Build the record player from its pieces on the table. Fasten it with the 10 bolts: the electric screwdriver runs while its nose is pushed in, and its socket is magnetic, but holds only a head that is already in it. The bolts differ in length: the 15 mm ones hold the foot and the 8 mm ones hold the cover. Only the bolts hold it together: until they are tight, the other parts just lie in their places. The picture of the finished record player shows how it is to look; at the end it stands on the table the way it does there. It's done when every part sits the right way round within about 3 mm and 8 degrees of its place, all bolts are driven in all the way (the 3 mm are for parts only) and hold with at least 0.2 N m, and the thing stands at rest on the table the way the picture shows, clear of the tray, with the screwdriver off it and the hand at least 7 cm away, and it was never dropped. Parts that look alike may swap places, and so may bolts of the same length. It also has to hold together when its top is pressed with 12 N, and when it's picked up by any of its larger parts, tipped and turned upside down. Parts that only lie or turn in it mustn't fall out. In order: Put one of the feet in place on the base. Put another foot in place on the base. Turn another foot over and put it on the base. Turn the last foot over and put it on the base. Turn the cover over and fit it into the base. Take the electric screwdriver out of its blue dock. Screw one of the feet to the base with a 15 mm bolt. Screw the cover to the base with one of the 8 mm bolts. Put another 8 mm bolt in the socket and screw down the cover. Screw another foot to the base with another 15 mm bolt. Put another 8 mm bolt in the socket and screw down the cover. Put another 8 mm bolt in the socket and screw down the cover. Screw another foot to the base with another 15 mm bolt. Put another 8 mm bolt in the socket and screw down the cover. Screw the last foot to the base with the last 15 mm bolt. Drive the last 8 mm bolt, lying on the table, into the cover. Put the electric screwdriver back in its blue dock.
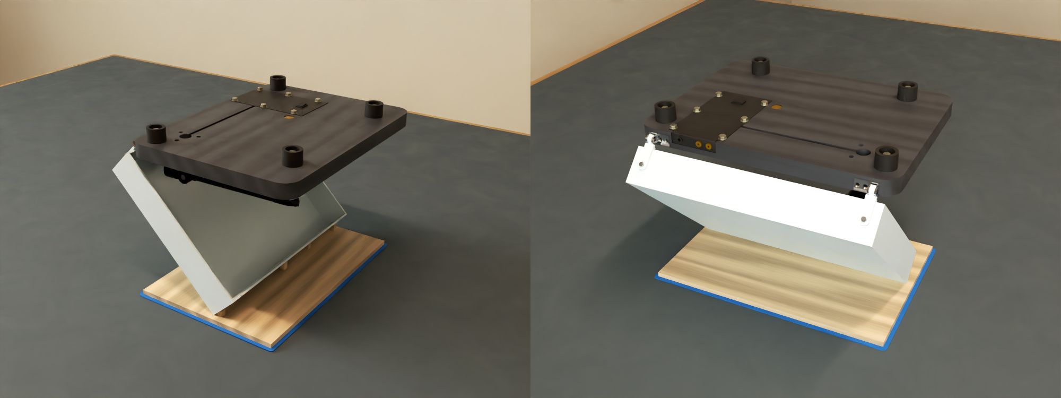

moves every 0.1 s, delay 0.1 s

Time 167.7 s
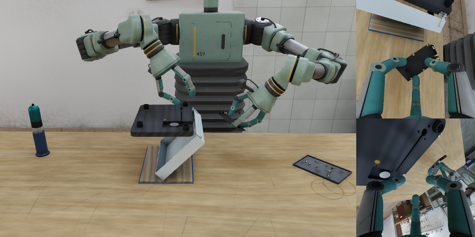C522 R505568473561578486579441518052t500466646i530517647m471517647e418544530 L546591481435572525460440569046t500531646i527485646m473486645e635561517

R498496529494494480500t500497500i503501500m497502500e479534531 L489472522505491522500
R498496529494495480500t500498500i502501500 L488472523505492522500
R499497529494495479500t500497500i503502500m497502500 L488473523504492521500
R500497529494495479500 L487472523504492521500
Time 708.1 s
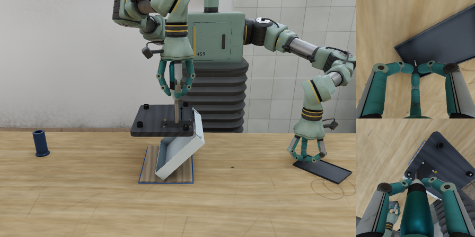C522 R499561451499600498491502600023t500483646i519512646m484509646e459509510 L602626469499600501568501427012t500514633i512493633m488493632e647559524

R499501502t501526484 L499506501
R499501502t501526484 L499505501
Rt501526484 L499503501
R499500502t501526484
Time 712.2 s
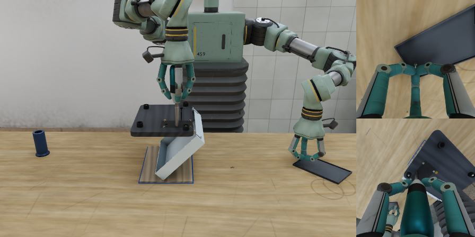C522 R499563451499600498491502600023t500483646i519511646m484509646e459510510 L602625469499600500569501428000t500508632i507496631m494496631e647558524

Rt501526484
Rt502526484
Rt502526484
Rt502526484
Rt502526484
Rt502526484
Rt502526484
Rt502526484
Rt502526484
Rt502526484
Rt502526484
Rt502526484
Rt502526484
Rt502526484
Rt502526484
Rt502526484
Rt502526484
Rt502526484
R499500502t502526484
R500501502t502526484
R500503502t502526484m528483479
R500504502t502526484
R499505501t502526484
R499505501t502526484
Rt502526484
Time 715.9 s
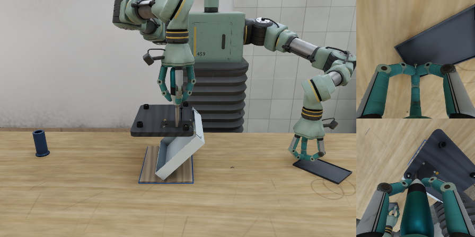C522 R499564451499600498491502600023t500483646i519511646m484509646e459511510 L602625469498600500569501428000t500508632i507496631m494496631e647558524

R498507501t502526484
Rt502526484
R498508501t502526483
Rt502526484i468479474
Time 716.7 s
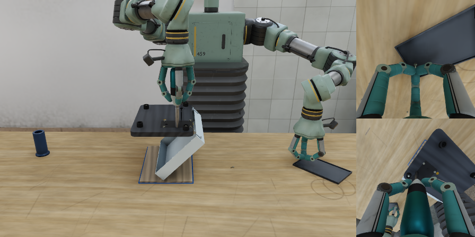C522 R499565451500600498491502600023t500483646i519511646m484509646e459512510 L602625469498600500569501428000t500508632i507496631m494496631e647558524

hold
hold
R498510502
hold
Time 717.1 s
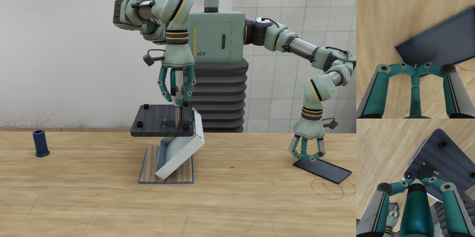C522 R500565451500600498491502600023t500483646i521509646m486511646e459512510 L602625469498600500569501428000t500508632i507496631m494496631e647558524

hold
hold
hold
hold
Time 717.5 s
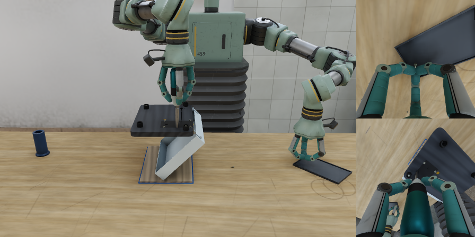C522 R500565451500600498491502600022t500483646i521510646m486510646e458512510 L602625469498600500569501428000t500508632i507496631m494496631e647558524

R497511501
hold
hold
hold
hold
L499499500
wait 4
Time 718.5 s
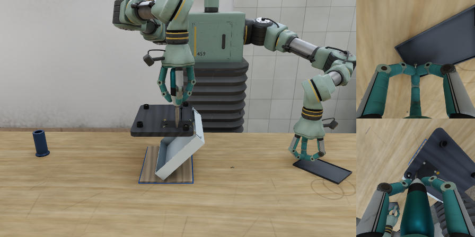C522 R500565451500600498491502600022t500483646i521510646m486510646e458512510 L603625469498600500569501428000t500508632i507496631m494496631e647558524

hold
hold
hold
hold
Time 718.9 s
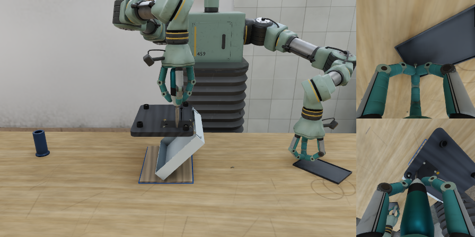C522 R500565451500600498491502600022t500483646i521510646m486510646e458512510 L602625469498600500569501428000t500508632i507496631m494496631e647558524

hold
hold
hold
hold
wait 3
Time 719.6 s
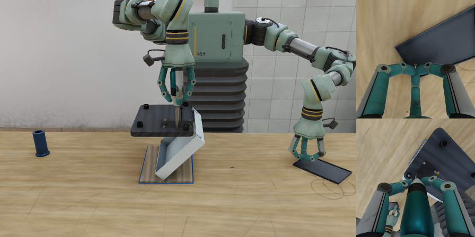C522 R500565451500600498491502600022t500483646i521510646m486510646e459512510 L602625469498600500569501428000t500508632i507496631m494496631e647558524

hold
hold
hold
hold
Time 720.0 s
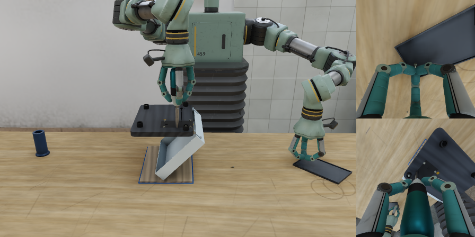C522 R500565451500600498491502600022t500483646i521510646m486510646e459512510 L602625469498600500569501428000t500508632i507496631m494496631e647558524

hold
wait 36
R497508501 L498495501
R497503501 L497487501
R497497501 L494480502501499500500
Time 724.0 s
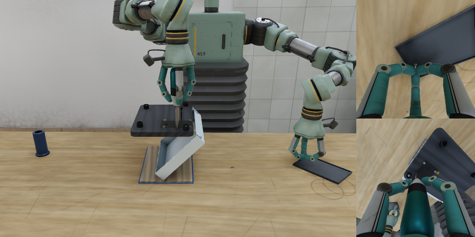C522 R500565451500600498491502600023t500483646i521510646m486510646e459512510 L602625469498600500569501428000t500508632i507496631m494496631e647557524

R497492501 L491478504503496502500
R497485502 L489480505505491504500
R498479502 L489484506508487506500
R501473504 L489487505510484507500
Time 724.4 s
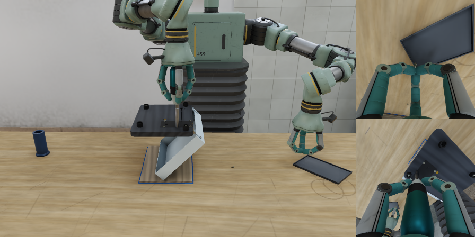C522 R499563450500600499491501600023t500483646i520511646m485509646e459510510 L600618470496600504573506432000t500508632i507496631m494496631e647555523

R508478509499498500500i467482477 L488489506511482507500
R514486513499496500500 L487492505512481507500
R517492514500495500500 L486493505513481506500
R518493515500495500500 L485493506513482506500
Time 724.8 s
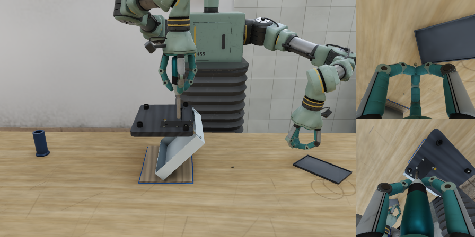C522 R503556454500600498488502599023t500483646i521511646m485510646e460506511 L595615472484597516586522454000t500508632i507496631m494496631e644556521

R521496518500494500500e506503498 L484493506513483505500
R522498520500494500500m530482475 L485493507514483505500
R524500521500493500500i468481477 L484493507515483504500
R524500519500493500500 L484493507515483504500
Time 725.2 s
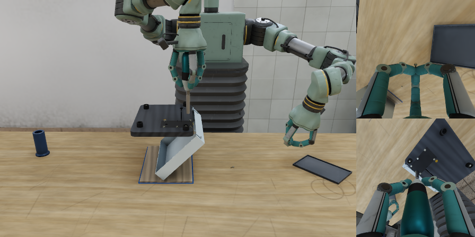C522 R510556459500600498481502598023t500483646i521511646m485510646e461506511 L590613474475593526591532474000t500508632i507496631m494496631e641557519

R524500519500493499500 L484493507515483503500
R523501519501493499500 L484493507516484503500
R523500520501493499500m530482476 L484493507516484502500
R523500520500493500500 L484494507517484502500
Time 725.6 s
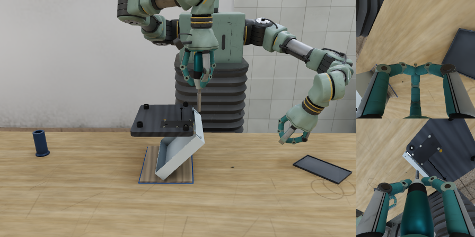C522 R518557465501600499473502596023t500483646i521510646m486510646e464506510 L584611476465586537592538499000t500508632i507496631m494496631e637559517

R524500519500493500500 L484494507517485501500
R524500519500494500500 L484494507517485501500
R524500519500493499500 L484493508518486501500
R524500519500494499500 L484494508518486500500
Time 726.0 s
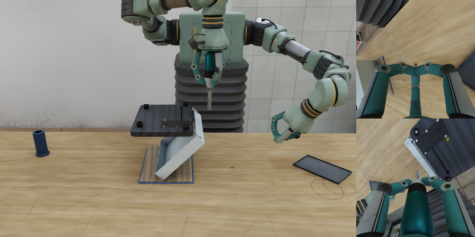C522 R527557471501600499466501594023t500483646i521510646m486510646e467506510 L579609478456576547590538524000t500508632i507496631m494496631e633561515

R524500519500493499500 L484494507519487500500
R524500520500493500500 L483493507519488499500
R523500520500493500500 L483493507519488499500
R523501519500493500500 L483494507519489498500
